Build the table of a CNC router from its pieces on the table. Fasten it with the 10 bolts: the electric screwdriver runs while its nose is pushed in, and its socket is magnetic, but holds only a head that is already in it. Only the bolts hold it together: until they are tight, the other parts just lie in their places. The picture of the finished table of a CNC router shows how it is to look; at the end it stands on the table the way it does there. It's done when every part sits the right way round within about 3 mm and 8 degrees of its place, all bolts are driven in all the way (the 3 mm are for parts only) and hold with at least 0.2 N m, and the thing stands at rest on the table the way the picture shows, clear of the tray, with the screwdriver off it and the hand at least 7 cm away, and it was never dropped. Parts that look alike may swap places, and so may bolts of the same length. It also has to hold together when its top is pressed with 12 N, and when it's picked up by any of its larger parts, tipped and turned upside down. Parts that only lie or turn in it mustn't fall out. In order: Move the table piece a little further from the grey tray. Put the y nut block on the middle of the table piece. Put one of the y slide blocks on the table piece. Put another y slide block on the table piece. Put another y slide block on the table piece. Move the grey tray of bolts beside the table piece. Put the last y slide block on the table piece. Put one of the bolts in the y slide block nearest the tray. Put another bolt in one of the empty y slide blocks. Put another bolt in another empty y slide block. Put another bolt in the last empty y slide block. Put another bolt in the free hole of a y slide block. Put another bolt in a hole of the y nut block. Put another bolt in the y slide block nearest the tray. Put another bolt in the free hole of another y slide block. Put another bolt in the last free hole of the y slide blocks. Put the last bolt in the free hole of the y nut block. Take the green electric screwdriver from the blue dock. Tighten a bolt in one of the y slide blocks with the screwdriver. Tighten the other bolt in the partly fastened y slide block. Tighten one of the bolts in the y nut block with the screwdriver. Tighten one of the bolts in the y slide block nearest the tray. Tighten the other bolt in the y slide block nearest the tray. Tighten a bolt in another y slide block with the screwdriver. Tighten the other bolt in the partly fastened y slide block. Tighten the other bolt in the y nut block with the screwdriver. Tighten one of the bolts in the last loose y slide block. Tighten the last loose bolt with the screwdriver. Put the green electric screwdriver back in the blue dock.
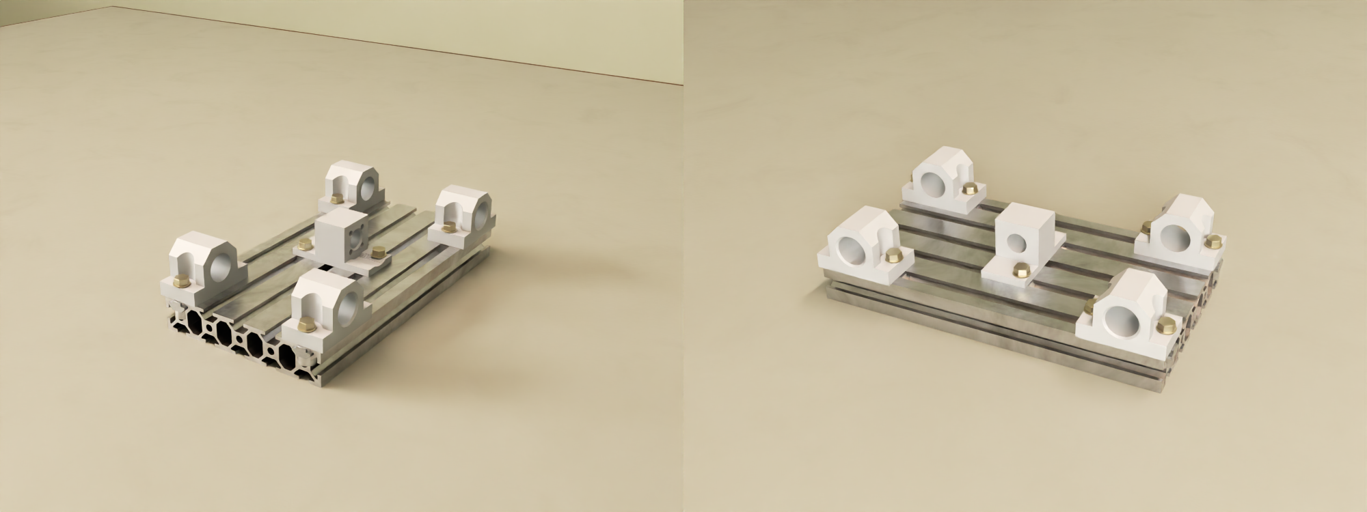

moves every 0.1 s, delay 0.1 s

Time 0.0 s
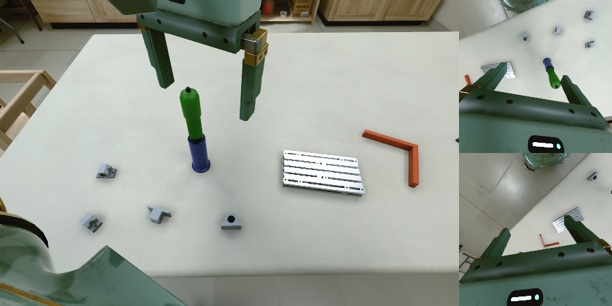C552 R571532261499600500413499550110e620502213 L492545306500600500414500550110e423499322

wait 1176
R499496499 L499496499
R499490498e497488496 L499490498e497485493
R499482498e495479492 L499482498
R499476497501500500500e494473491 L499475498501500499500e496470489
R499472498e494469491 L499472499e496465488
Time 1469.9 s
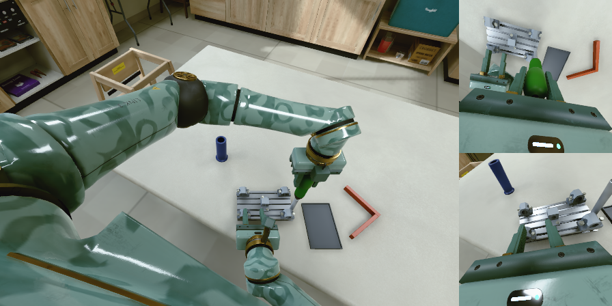C552 R518667322500546589600500500039e563612225 L551634328500600500600500500036e479565329

hold
hold
hold
hold
hold
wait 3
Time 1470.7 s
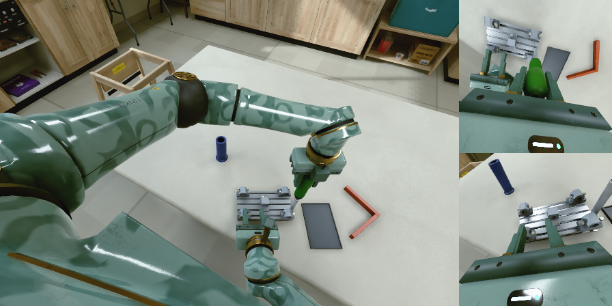C552 R518667322500546589600500500039e563612225 L551634328500600500600500500036e479565329

hold
hold
hold
hold
hold
hold
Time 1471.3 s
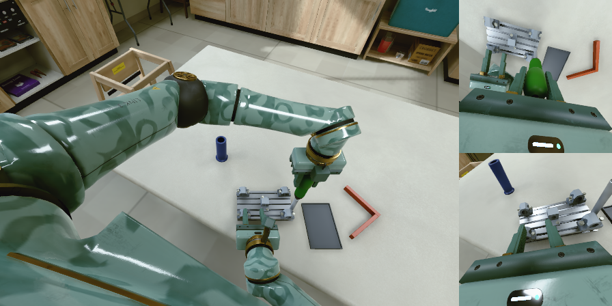C552 R518667322500546589600500500039e563612225 L551634328500600500600500500036e479565329

hold
hold
hold
hold
hold
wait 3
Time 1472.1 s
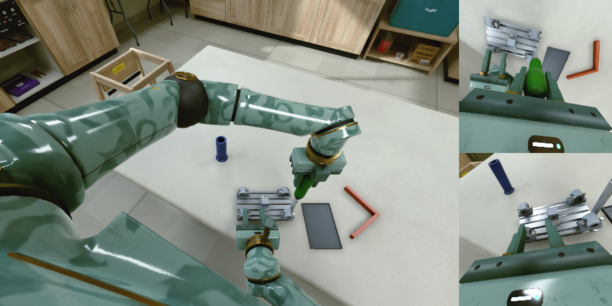C552 R518667322500546589600500500039e563612225 L551634328500600500600500500036e479565329

hold
hold
hold
hold
hold
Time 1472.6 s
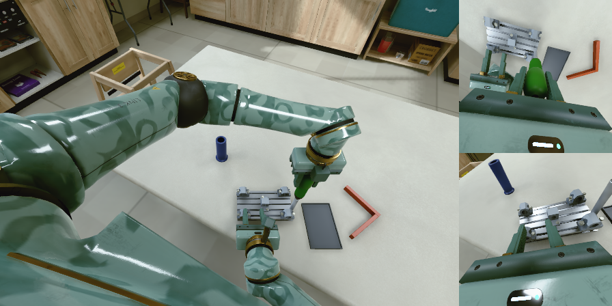C552 R518667322500546589600500500039e563612225 L551634328500600500600500500036e479565329

hold
hold
hold
hold
hold
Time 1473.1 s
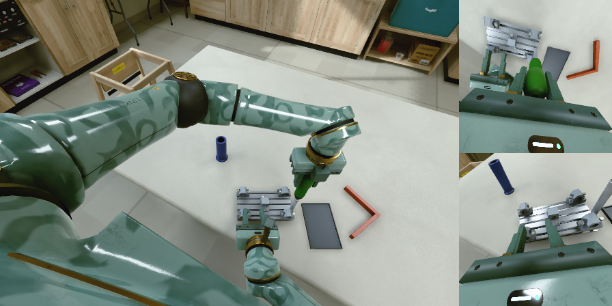C552 R518667322500546589600500500039e563612225 L551634328500600500600500500036e479565329

L500497500
L500490500
L499482500
L497478499
L492480496
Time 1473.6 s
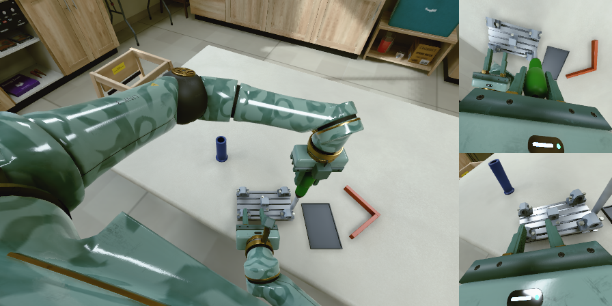C552 R518667322500546589600500500039e563612225 L551629328500600501600500500036e478562331

L481489491
L473498488
L476504489
L484508493
L492511497
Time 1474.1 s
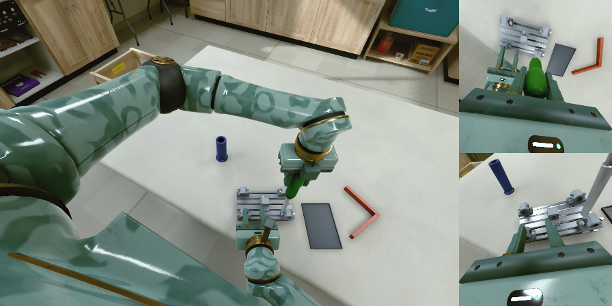C552 R518667322500546589600500500039e564612225 L541626323500600501600500500036e470561334

L498513499
L499513500
L499511499
L500506499
L502501499
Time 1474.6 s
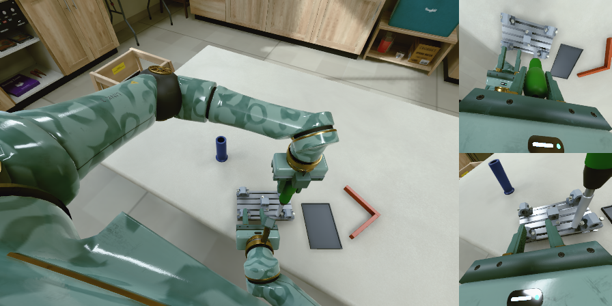C552 R518667322500546589600500500039e563612225 L539633322499600500600501500036e468565333

hold
L502498500
L502499500
L502499500
hold
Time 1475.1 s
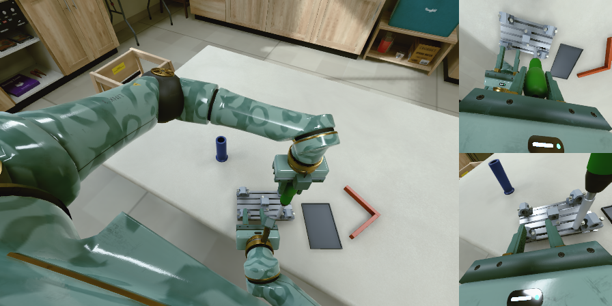C552 R518667322500546589600500500039e563612225 L540634322499600500600501500036e469566333

hold
L498498500
hold
L498499500
hold
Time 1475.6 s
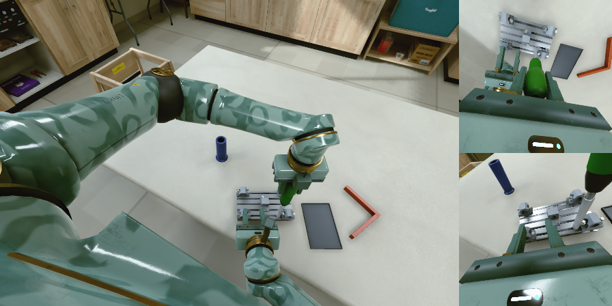C552 R518667322500546589600500500039e563612225 L540634322500600500600500500036e469566333

hold
hold
hold
hold
hold
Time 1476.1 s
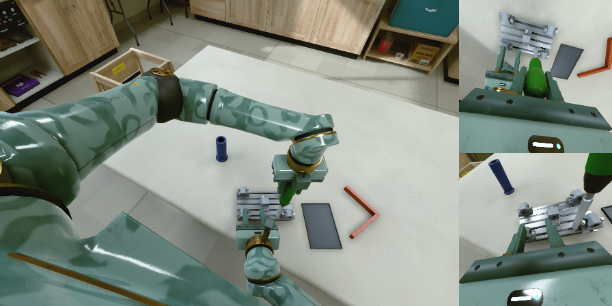C552 R518667322500546589600500500039e563612225 L539634322499600500600501500036e469566333

hold
hold
hold
hold
hold
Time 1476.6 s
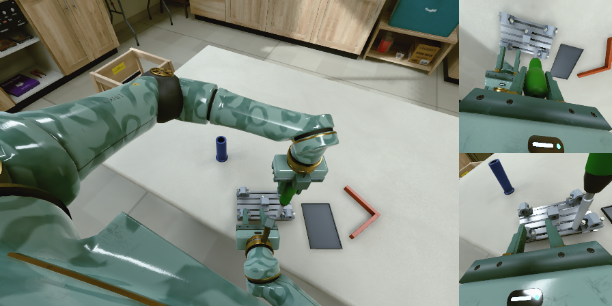C552 R518667322500546589600500500039e563612225 L539634322499600500600501500036e469566333

hold
hold
hold
hold
hold
